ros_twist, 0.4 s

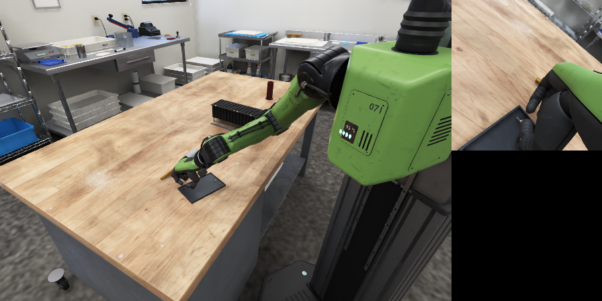R 384 -409 13, 7 -9 -99, 64 -76 11, 3, tips 17 34 106, 18 61 108, 6 43 74, -10 40 66. Base. Camera 536 280 606, -35 -77 -54, -91 42 0

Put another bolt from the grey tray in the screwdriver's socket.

twist: {linear: {x: 0.007, y: 0.003, z: -0.033}, angular: {x: 0.01, y: 0.01, z: 0.13}}
gripper: {position: 0.004}
thumb: {thumb_x: 0.000, thumb_y: 0.000, thumb_z: 0.000}
index: {index_x: 0.000, index_y: 0.000, index_z: 0.000}
middle: {middle_x: 0.000, middle_y: 0.000, middle_z: 0.000}
ring: {ring_x: 0.000, ring_y: 0.000, ring_z: 0.000}
cmd_vel: {linear: {x: 0.000, y: 0.000}, angular: {z: 0.000}}
